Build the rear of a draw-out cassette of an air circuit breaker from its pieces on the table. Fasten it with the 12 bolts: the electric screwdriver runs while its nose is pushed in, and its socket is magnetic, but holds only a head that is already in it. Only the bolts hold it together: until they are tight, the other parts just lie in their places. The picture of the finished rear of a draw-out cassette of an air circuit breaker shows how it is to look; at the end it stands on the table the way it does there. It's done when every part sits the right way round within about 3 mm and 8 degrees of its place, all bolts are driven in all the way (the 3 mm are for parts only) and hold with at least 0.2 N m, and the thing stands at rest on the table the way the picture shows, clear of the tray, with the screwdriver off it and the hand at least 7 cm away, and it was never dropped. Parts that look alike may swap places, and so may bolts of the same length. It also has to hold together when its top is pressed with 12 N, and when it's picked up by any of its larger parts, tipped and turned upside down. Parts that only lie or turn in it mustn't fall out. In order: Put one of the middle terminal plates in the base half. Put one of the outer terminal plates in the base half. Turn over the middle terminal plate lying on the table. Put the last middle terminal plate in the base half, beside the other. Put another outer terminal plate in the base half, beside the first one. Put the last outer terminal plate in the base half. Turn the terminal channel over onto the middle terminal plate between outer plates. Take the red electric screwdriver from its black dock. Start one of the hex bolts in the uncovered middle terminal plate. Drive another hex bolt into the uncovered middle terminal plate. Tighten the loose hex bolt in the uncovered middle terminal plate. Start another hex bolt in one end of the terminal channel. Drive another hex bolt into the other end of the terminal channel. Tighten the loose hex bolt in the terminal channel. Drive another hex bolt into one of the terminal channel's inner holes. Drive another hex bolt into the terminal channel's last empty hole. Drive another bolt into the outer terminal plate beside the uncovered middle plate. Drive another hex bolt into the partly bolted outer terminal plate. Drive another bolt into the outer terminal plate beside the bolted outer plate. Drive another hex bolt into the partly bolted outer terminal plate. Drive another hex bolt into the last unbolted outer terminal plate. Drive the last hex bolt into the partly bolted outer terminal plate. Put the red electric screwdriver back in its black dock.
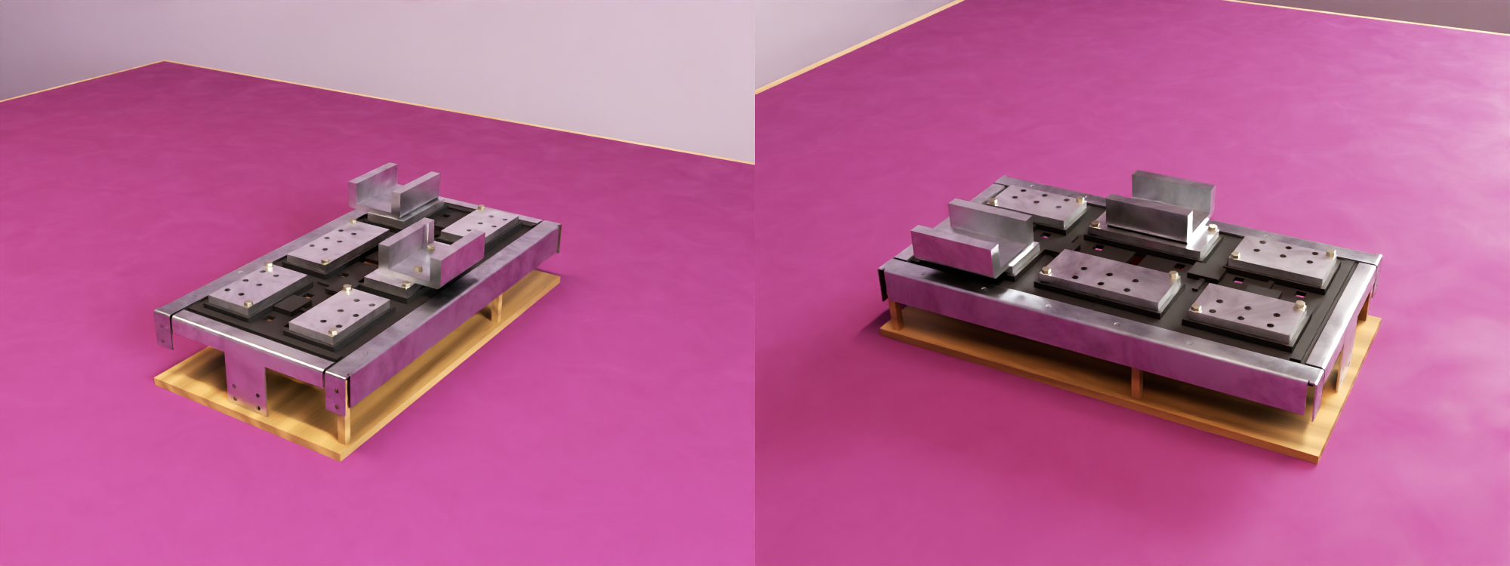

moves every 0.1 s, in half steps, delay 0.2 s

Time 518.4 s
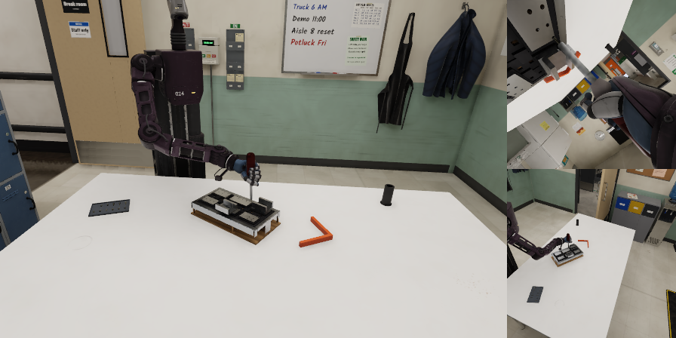C524 R506628497542508410587523543000t530552587i516528563m504528564r493523561l482523561e403598529

hold
hold
Ri502511483
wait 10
R500498500
R502496500i501511482
R510496500500500510500
R521498501502500518500
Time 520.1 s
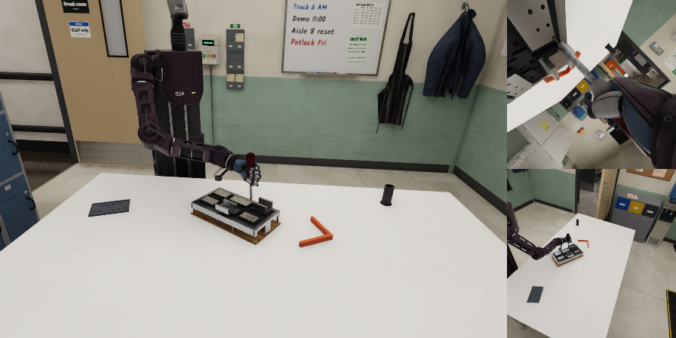C524 R505628496542508410587523543000t531552587i516528563m505528564r493523561l482523561e403598529

R525498500504498524500
R525498500504498526500
R523498501506500525500
R517500502506500523500
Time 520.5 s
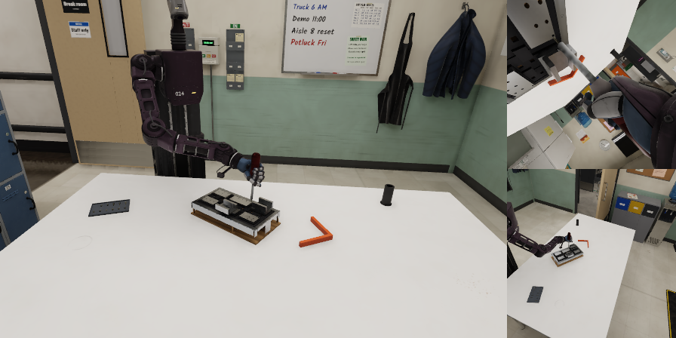C524 R509628496541514410584534544000t531552587i516528563m505528564r493523561l482523561e408593526

R511498504504500516500
hold
hold
hold
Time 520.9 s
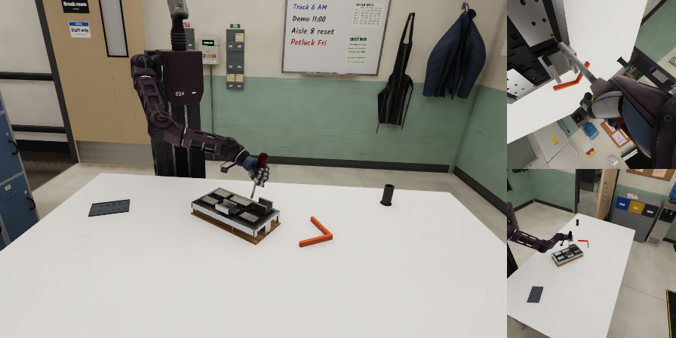C524 R512629496539522410578543544000t531552587i516528563m505528564r493523561l482523561e415586523

hold
hold
hold
R499498502
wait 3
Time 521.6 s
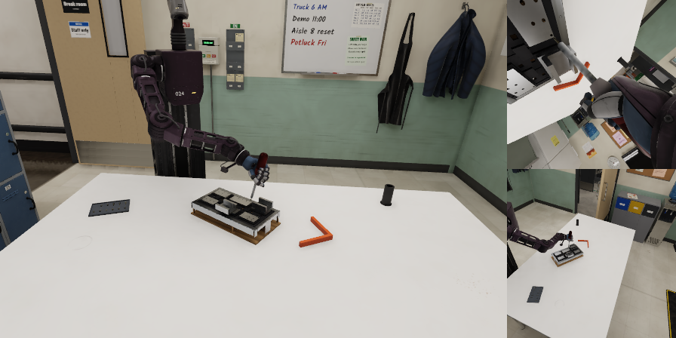C524 R512629496539522410578543544000t531552587i516528563m505528564r493523561l482523561e415585523

hold
hold
hold
Rr498511479
hold
Ri501511483
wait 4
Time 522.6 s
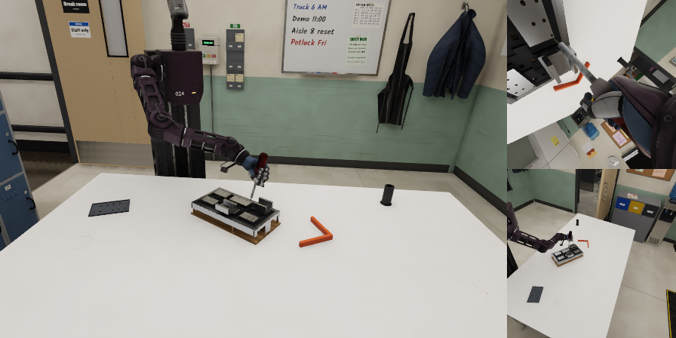C524 R512629496539522410578543544000t531552587i516528563m505528564r493523561l482523561e415585523

hold
R500500502
R500502502
R500504502
R500504502
R500504502
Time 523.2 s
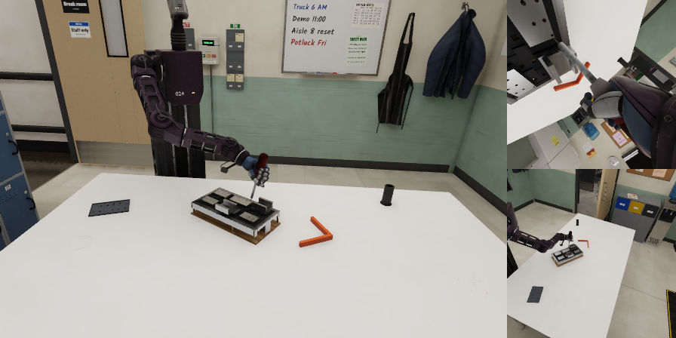C524 R512629496539522410578543544000t531552587i516528563m505528564r493523561l482523561e415586523

hold
R499502502r499511479
hold
R499502502
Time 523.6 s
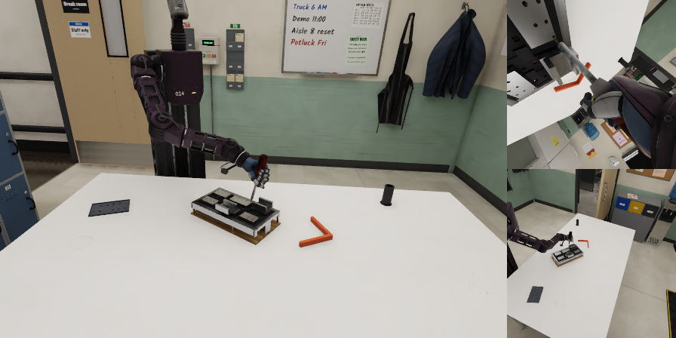C524 R512630495539522410578543544000t531552587i516528563m505528564r493523561l482523561e415586524

hold
R499502502
Rm501507478
R497500503
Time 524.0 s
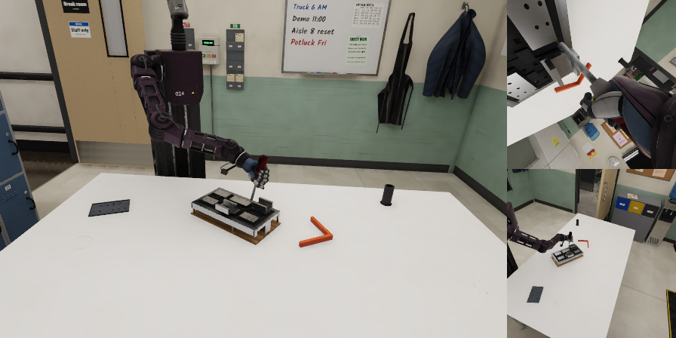C524 R512631496539522410578543544000t531552587i516528563m505528564r493523561l482523561e415586524

hold
hold
hold
R501498504
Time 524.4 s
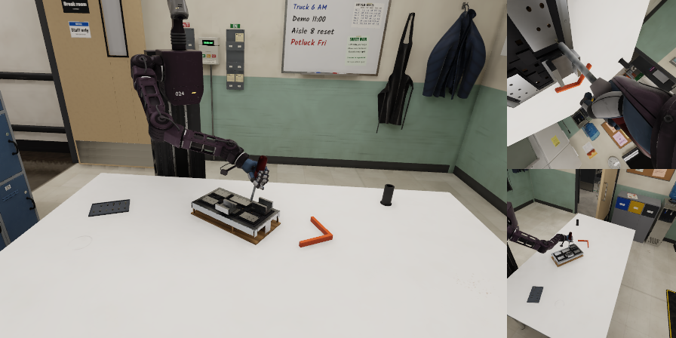C524 R512632496539522410579543544000t531552587i516528563m505528564r493523561l482523561e415587524

hold
hold
Rm500507478
hold
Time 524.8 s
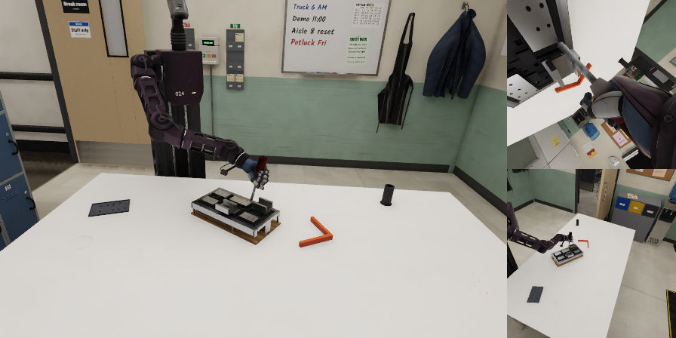C524 R512632496539522410579543544000t531552587i516528563m505528564r493523561l482523561e415587524

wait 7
R499498502t498510494i501511482
R490496502500500492500r498511478
R482492504498500484500
R477490506497500478500
R477490506496500476500
R477492506496500476500
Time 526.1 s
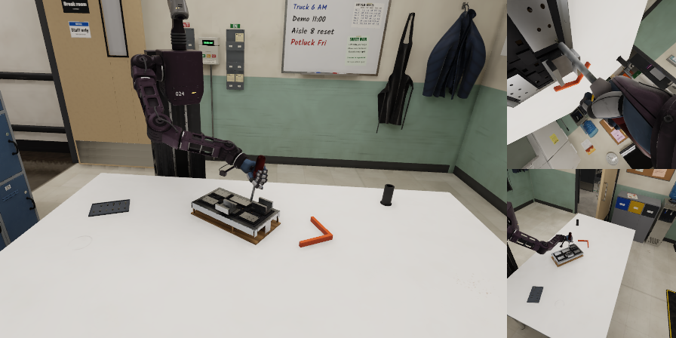C524 R510631496540519410581539544000t531552587i516528563m505528564r493522561l482523561e412589525

R481494507495500481500
R487496507497500486500
R493498504498500490500
Rr499512479
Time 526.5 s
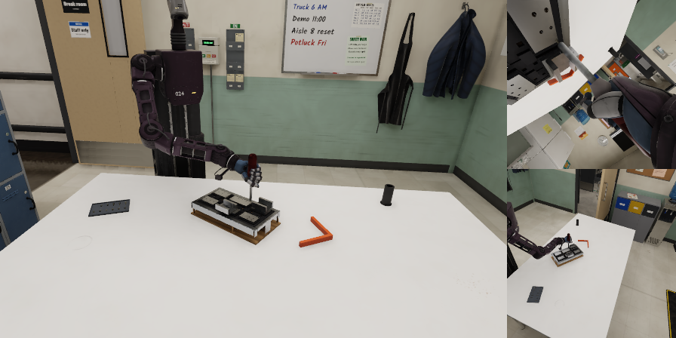C524 R506629496542510410586527543000t531552587i516528563m505528564r493522561l482523561e404597528

R500498502
hold
hold
hold
Rm500507478
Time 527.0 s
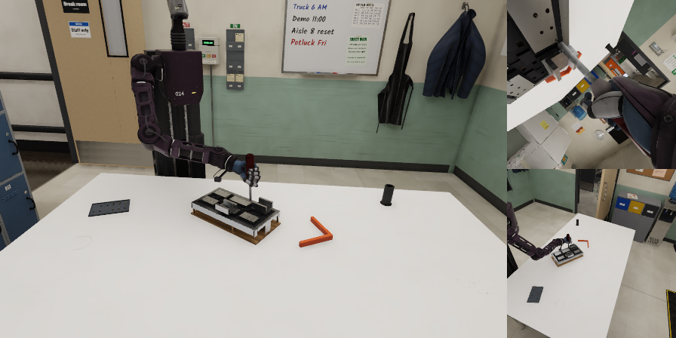C524 R505629496542507410587523543000t531552587i516528563m505528564r493522561l482523561e403599531

hold
hold
hold
hold
hold
Ri502511483
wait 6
R501496504
R501490504
R504488501501500504500
R512492499503500512500i501511483
R520498499505500519500
R525502500506500525500
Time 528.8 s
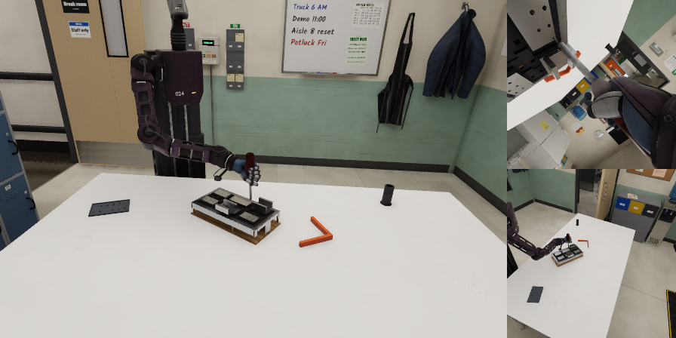C524 R505628496542508410587524543000t531552587i517528563m505528564r493522561l482523561e403598529

R524504498504500526500t497510494
R526502498506500525500r498512480
R520500499505500521500
R513498501
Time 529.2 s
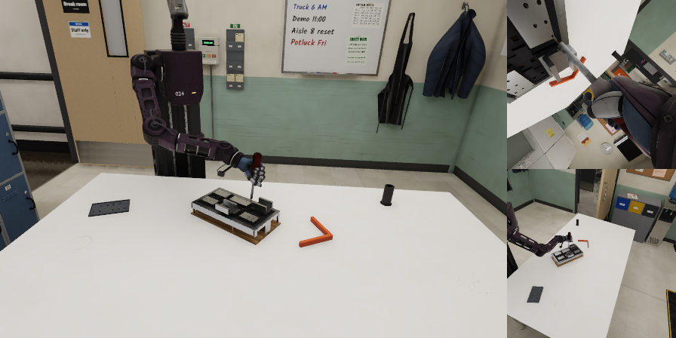C524 R510628496540516410583536543000t531552587i516528563m505528564r493522561l482523561e410591525

hold
R499498502502500501500
R499496502
hold
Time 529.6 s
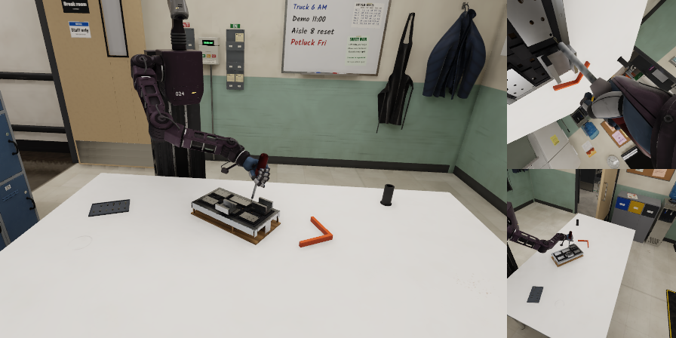C524 R513629495539521410579543544000t531552587i516528563m505528564r493522561l482523561e415586524

hold
hold
hold
hold
hold
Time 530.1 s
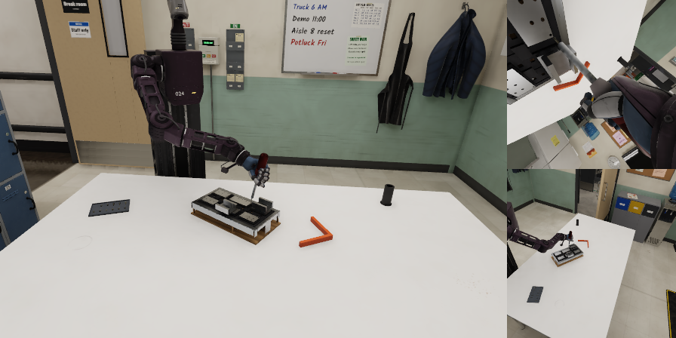C524 R512629495539522410579543544000t531552587i516528563m505528564r493522561l482523561e415586524

hold
hold
hold
hold
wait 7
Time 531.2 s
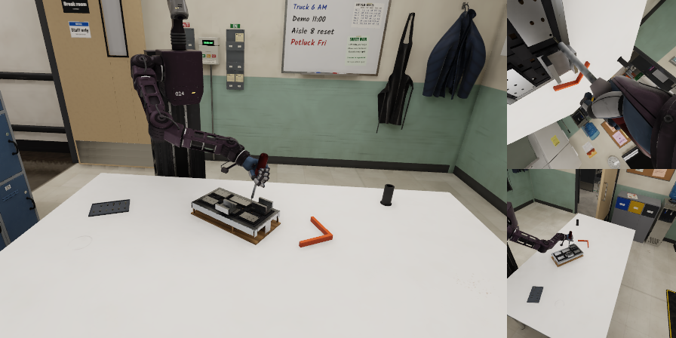C524 R512629495539522410579543544000t531552587i516528563m505528564r493522561l482523561e415586524

R499500502
R499504502500500500500
R499506502
R499504504
hold
R497500503
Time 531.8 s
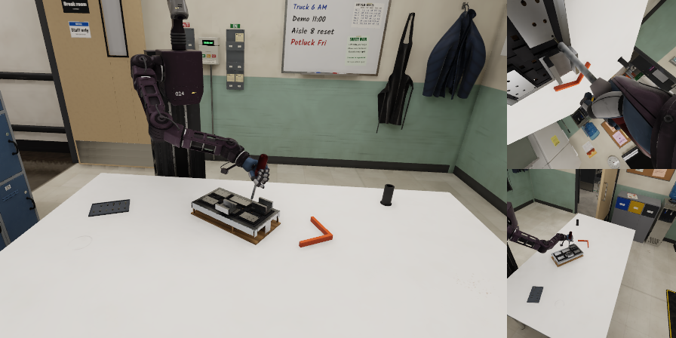C524 R512630495539522410579543544000t531552587i516528563m505528564r493522561l482523561e415587524

R497502503
hold
R499502504r499512480
R499502504
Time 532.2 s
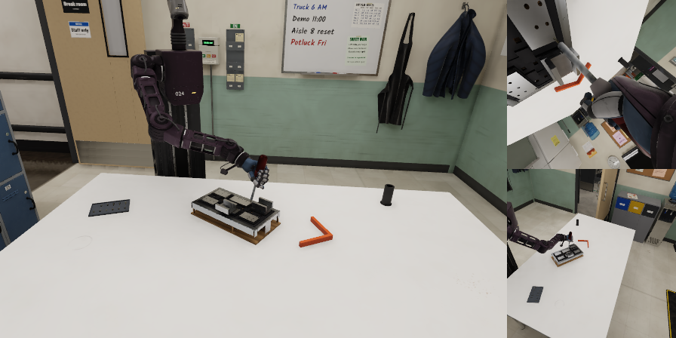C524 R512631495539522410579543544000t531552587i516528563m505528564r493522561l482523561e415587524

R499502504
R499502504
R499498504
hold
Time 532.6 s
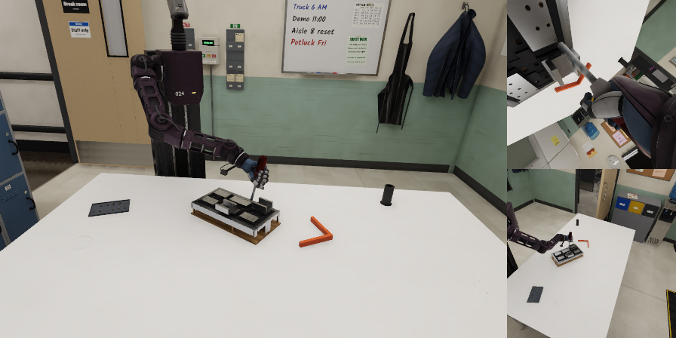C524 R512631496539521410579543544000t531552587i516528563m505528564r493522561l482523561e415587525

R500496502
hold
Ri501511482
hold
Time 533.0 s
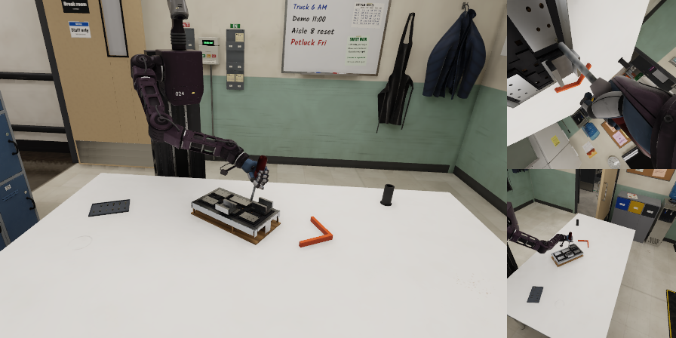C524 R512631496539522410579543544000t531552587i516528563m505528564r493522561l482523561e415587525

hold
hold
hold
Rr498512480
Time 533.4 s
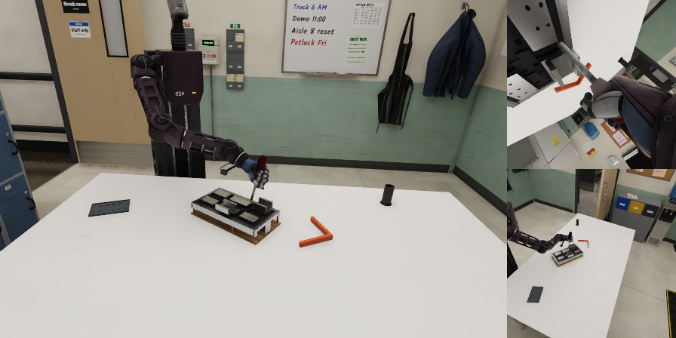C524 R512631496539522410579543544000t531552587i516528563m505528564r493522561l482523561e415587525

hold
hold
hold
Rt498510494
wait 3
R497498503500500498500
R489496505498500492500
R481494507498498484500
